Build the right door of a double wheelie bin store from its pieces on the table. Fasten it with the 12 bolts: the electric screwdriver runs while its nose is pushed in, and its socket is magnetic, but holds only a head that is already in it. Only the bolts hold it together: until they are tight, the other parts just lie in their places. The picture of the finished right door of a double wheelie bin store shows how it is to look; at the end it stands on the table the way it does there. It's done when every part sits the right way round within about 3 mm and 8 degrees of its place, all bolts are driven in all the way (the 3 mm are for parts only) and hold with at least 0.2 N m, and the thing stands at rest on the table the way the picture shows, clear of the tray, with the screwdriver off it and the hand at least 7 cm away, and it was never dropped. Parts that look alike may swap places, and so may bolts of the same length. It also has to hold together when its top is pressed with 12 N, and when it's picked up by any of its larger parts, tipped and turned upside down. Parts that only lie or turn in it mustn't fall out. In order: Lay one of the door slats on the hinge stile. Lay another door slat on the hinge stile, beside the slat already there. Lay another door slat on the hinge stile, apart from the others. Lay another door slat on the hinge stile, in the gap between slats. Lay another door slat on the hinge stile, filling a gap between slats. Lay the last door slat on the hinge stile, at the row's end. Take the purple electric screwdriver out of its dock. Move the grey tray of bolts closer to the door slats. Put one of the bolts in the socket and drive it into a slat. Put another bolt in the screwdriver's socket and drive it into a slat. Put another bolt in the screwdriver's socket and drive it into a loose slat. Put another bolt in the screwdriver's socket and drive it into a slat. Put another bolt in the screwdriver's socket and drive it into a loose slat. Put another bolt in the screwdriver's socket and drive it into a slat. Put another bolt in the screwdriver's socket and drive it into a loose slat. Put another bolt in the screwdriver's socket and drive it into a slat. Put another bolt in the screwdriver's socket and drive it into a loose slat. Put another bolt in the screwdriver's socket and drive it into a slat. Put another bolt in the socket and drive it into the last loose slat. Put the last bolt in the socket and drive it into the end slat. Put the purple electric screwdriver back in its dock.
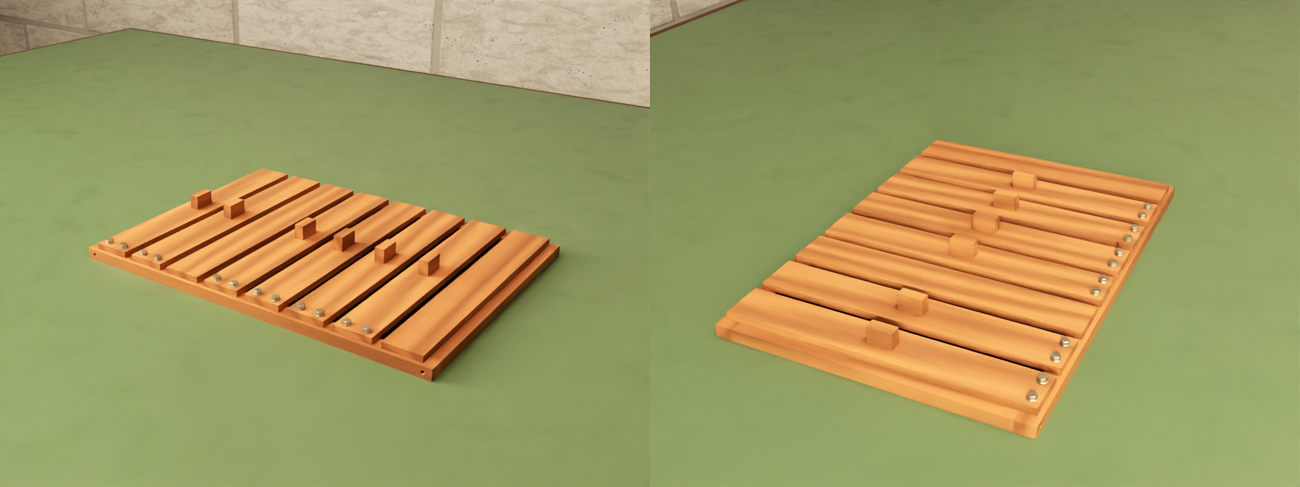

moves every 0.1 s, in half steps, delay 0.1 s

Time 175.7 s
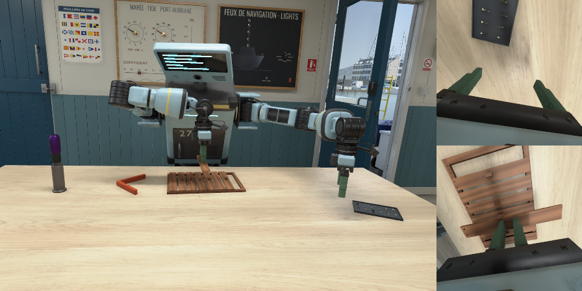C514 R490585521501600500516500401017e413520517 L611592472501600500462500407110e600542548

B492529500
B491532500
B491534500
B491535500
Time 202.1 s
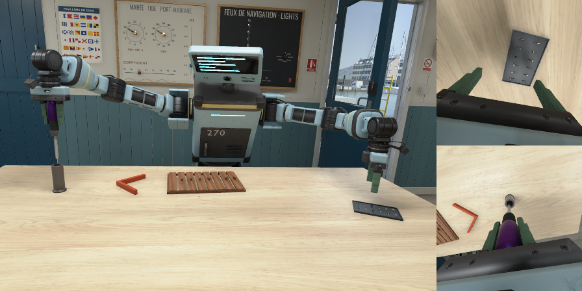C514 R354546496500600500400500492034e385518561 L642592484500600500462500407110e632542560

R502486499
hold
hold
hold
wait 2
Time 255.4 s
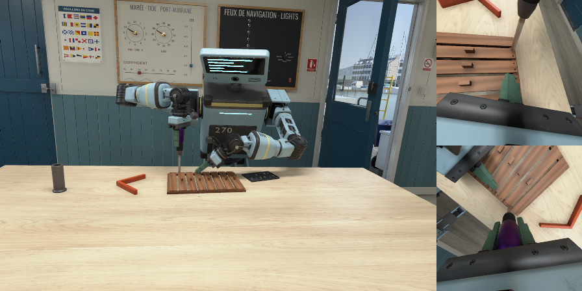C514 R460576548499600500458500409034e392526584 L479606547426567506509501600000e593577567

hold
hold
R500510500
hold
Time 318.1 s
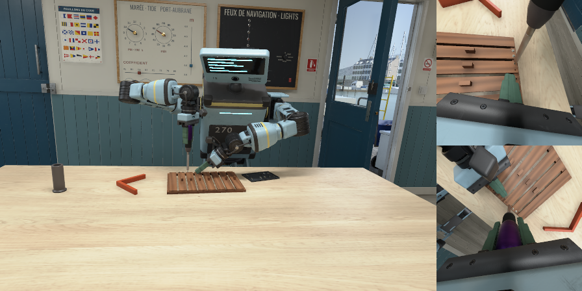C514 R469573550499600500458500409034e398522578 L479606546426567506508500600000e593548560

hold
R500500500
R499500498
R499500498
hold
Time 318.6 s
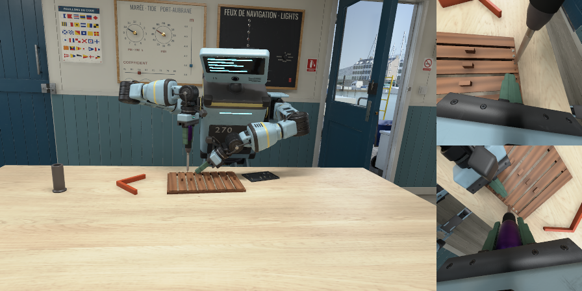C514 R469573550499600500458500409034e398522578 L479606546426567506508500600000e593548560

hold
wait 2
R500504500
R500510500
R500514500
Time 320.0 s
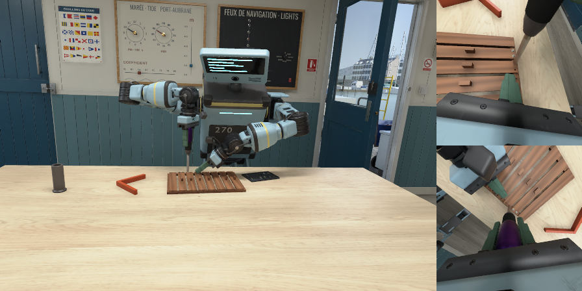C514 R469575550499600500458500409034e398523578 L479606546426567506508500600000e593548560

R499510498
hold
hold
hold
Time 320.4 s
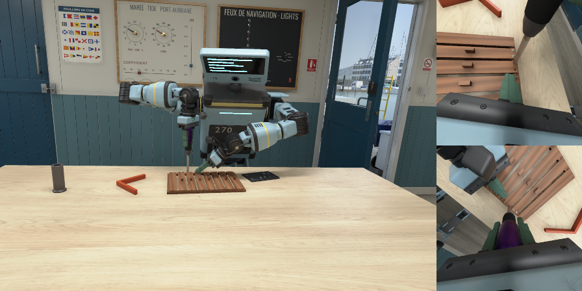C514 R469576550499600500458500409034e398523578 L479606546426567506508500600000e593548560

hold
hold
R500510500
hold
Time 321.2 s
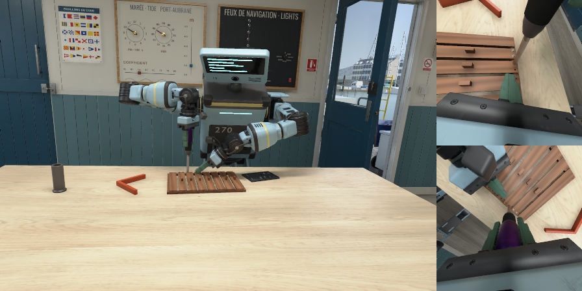C514 R469576550499600500458500409034e398523578 L479606546426567506508500600000e593548560

hold
R499510498
hold
hold
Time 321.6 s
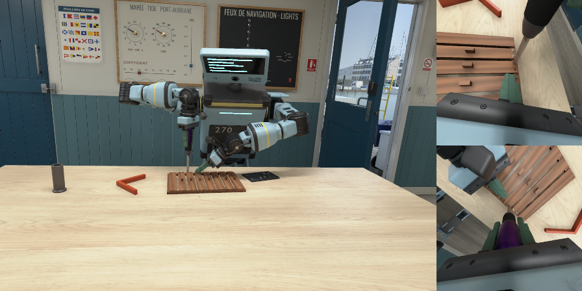C514 R469576550499600500458500409034e398523578 L479606546426567506508500600000e593548560

hold
hold
hold
R500510500
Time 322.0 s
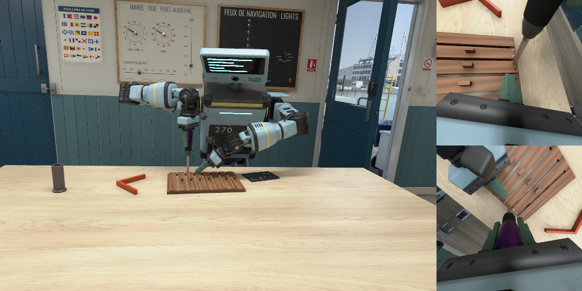C514 R469576550499600500458500409034e398523578 L479606546426567506508500600000e593548560

hold
hold
hold
hold
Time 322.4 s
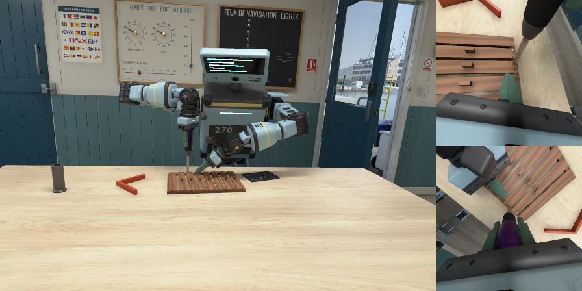C514 R469576550499600500458500409034e398524578 L479606546426567506508500600000e593548560

hold
hold
hold
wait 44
R499506498
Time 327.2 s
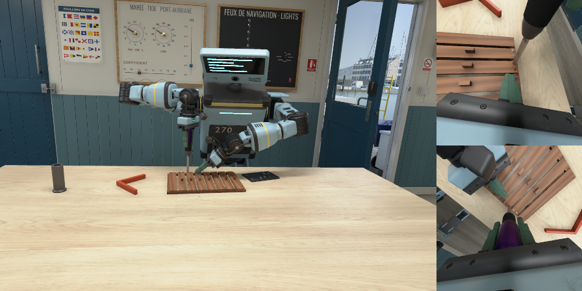C514 R469576550499600500458500409034e398524578 L479606546426567506508500600000e593548560

R497500499
R498494501
R498488501
R500482500
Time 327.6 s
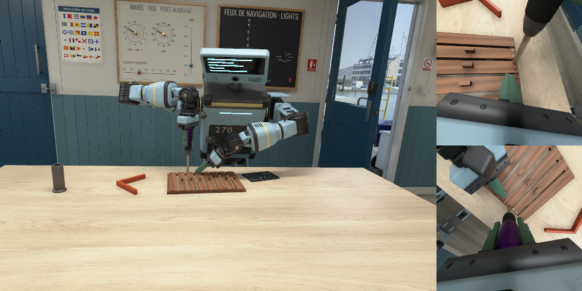C514 R469575550499600500458500409034e398523578 L479606546426567506508500600000e593548560

R500472500
R500468500 L502500499
R498466501 L503488501
R500466500 L510474502496502497514
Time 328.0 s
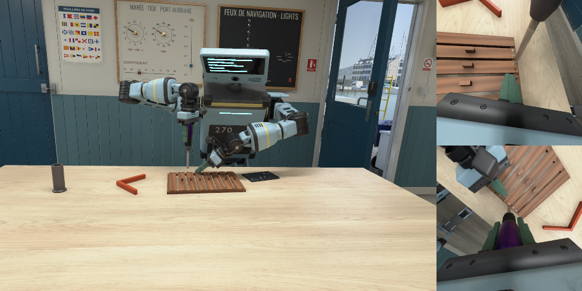C514 R469570550499600500458500409034e398522578 L479606546426567506509500600000e593548560

R501466502 L538468505483508488509
R500468500 L572476511470516475500
R500478500 L597488514460524464500e535398512
L608498515454530458500
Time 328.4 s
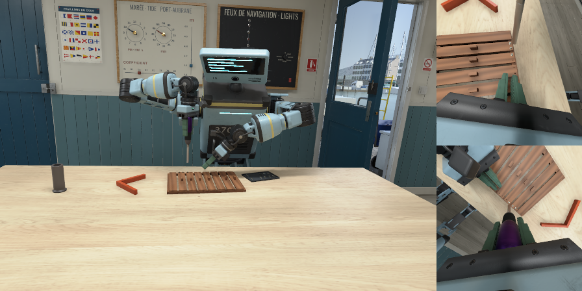C514 R469563550499600500458500409034e399518579 L493600548438578499520517596008e599532561

R500500500 L613502515454534453500
L616508518459534449500e517416525
L615502516462536447500
L618500517468538445500e513440525
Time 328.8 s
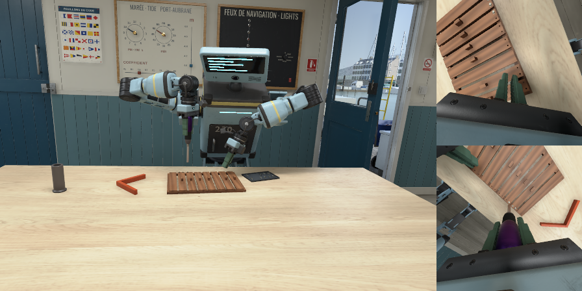C514 R469564550499600501458500409034e399519579 L514600551462591486548533582008e603517564

L619496519471540443500e519460520
L618502521478540442500e520482513
L617502520481540440500e520494508
L611502516486538440500e514498506
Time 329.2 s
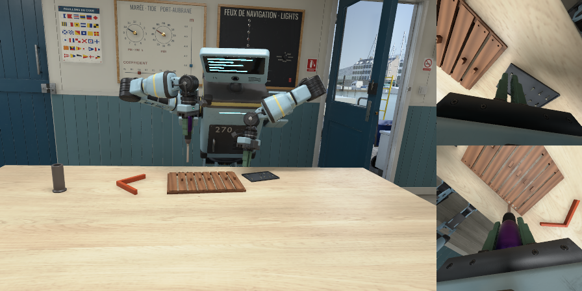C514 R469563550499600500458500409034e399519579 L538600555495596473580520557008e608509569

Re499498503 L582512513492526457500e511514499
L547520508496514475500e511530490
L520514504499506489500
L506508504
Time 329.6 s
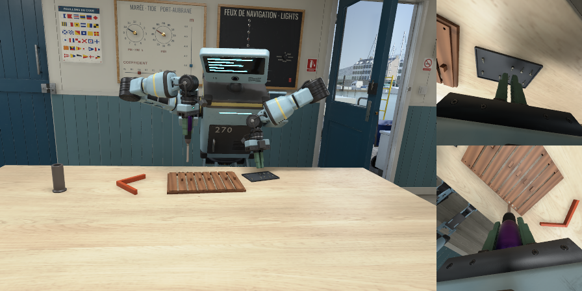C514 R469563550499600500458500409034e399518579 L553603557515593466591501542008e611512568

hold
hold
hold
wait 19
L503508496
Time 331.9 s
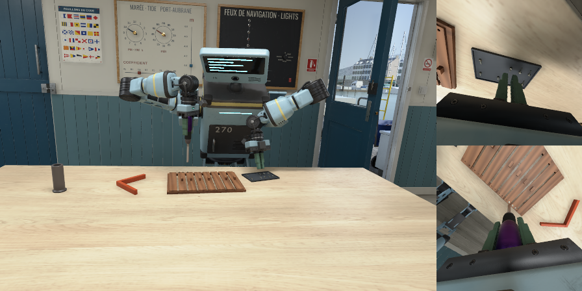C514 R469563550499600500458500409034e399518579 L554603557515593466591500542008e611512568

L504518496500498500500
L505526493
L504526491
L504520494
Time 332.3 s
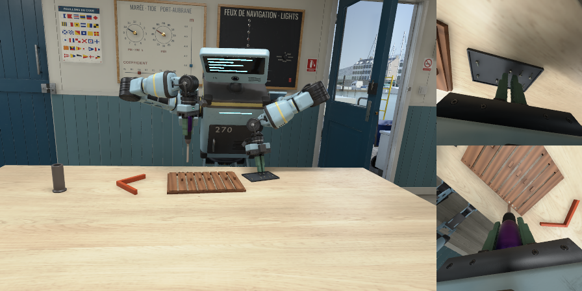C514 R469563550499600500458500409034e399518579 L554607556516593466591500542008e611515567

L503514496
L503508496
hold
hold
L500502500500500500492
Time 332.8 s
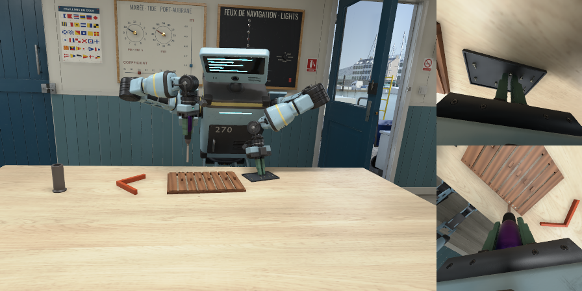C514 R469563550499600500458500409034e399518579 L555609555516593466591500542008e612517567

hold
hold
hold
hold
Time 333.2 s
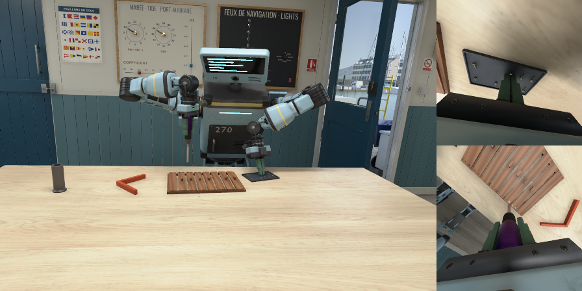C514 R469563550499600500458500409034e399518579 L555609555516593466591500542002e612517567

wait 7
R502498499
R516496501500496500500 L499494503
R539496503500490500500 L497482508501498502500
R564494506500484500500 L496474509503492514500
R583494510499478498500 L493472508504482530500
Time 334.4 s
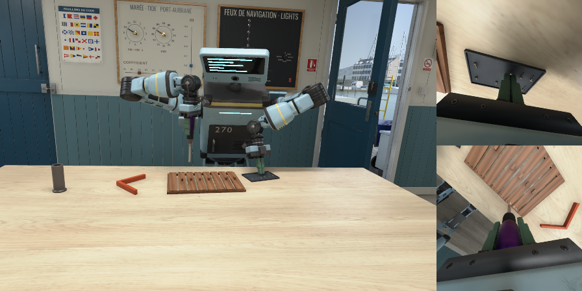C514 R473563550499600500461500408034e401517576 L554608556515593467590500543002e612516567

R592492510499476498500e570474452 L490476507510470547500e585514536
R591490508500476500500 L488480504517462561500
R589488507500474500500 L488482499524458566500
R589488507501474497500e578480463 L490484498530456565500e597550561
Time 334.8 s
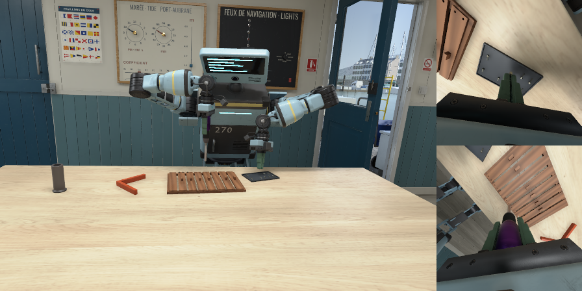C514 R494561552499600500480500402034e420512564 L552602557486596476572526564002e635522577

R589490507501476497500 L491486496536458563500
R591490508499476498500 L492488493541460560500
R591492508500474500500e590488475 L496496491546462557500
R591494508500474500500 L497500490552464555500
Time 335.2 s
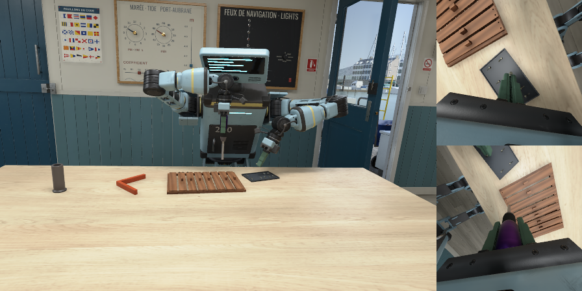C514 R513559554500600500498500400034e439508557 L550599556449586492534528590002e649534589

R590492506499476498500 L497502490557468552500
R590490506499476498500e589492489 L496502491559472551500
R586496506500476500500 L483506493552478541500
R578506508500478500500 L470506495538486528500
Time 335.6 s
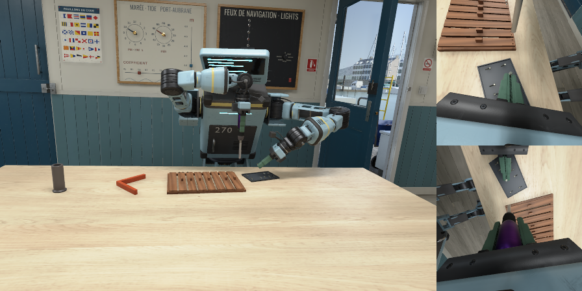C514 R530558555500600500515500401034e453507555 L550600554424564507509500600002e653546594

R551516504499486498500 L462504501523494515500
R522522500 L464500504
R504518500 L476500505
L490500503
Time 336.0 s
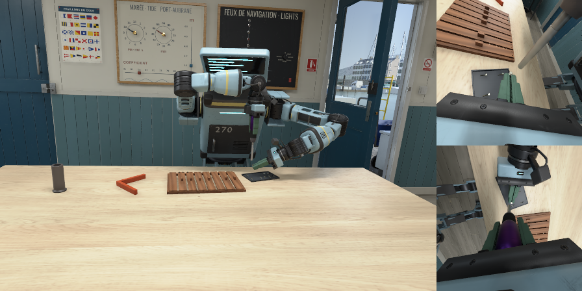C514 R542562556500600500525500403034e465510553 L542600554415551513504481598002e650553591

R500500500
hold
hold
hold
hold
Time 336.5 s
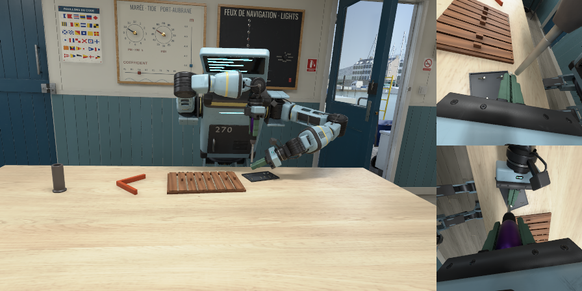C514 R542562556500600500525500403034e465510553 L542601554415551513504481598002e650552591

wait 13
R499500498
R497504495
R496508493
R495510494500498500500
R496510497e498500501
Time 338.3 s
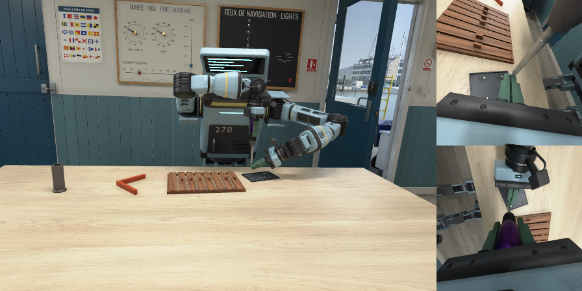C514 R541563555500600500525500403034e464511553 L542601554415551513504481598002e650552591

R499506498 L500498500
R499502498
hold
R500502496
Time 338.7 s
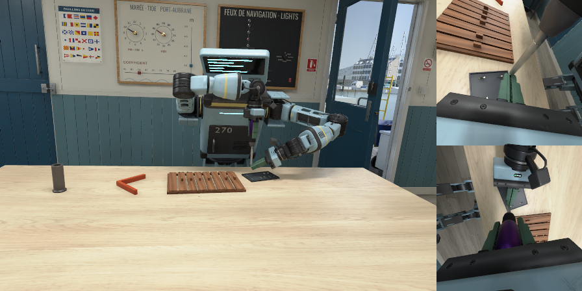C514 R541565554500600500526500403034e464511553 L542601554415552513504481598002e650553590

R503502496
L502500499492500502500
R498500501 L499498498481500503500e506494508
L499498498474500502500
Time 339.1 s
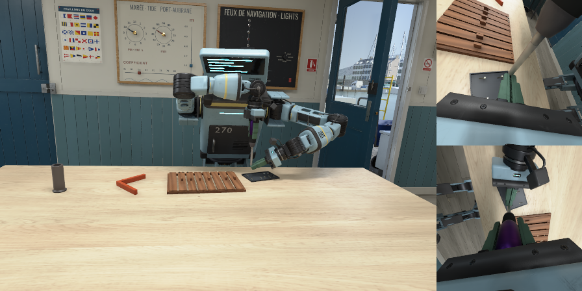C514 R541565554500600501526501403034e464511553 L542601554415552511504486599002e651552591

R499500503 L500498496474500502500
L503500496485500501500
hold
L500498500
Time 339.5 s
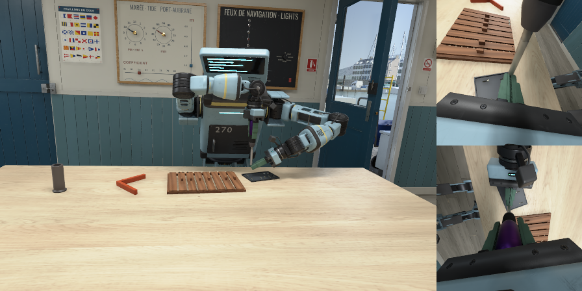C514 R541565554501600500526500403034e464511553 L542600554415552503504500600002e652552593

hold
hold
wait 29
L500500500500500500514
L500500500500500500508
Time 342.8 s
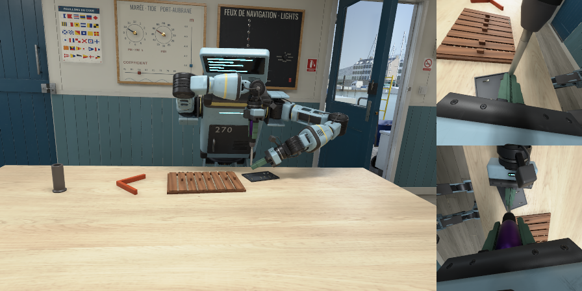C514 R541565554500600500526500403034e464511553 L542600553415552503504500600010e652552593

hold
L513494498
L528486497
R487496500500504500500 L545474496
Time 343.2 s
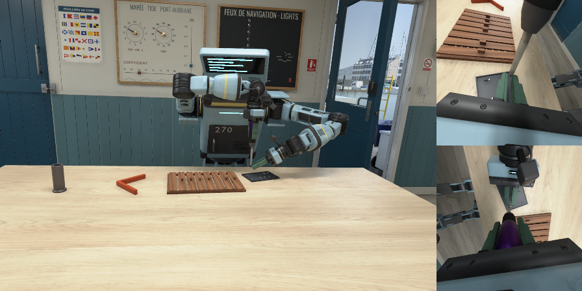C514 R541565554500600500526500403034e464511553 L545599553415552503504500600010e653551595

R468494498500510500500 L554462496500500500491
R443494497500518500500 L517466494499500498500
R425494497500522500500 L455482491498502496500e475480459
R415496496500524500500e419494512 L413498487499502494500
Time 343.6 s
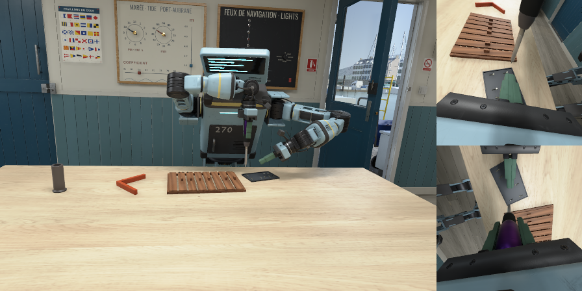C514 R533565554500600500517500401034e457511553 L550593552415553503503500600000e656549599

R414496494501526502500 L406506487500502491500
R417496495501526502500 L409506487501502493500
R416496497501526502500e418500523 L411506487499502494500
R415494496500526500500 L407506484499502494500
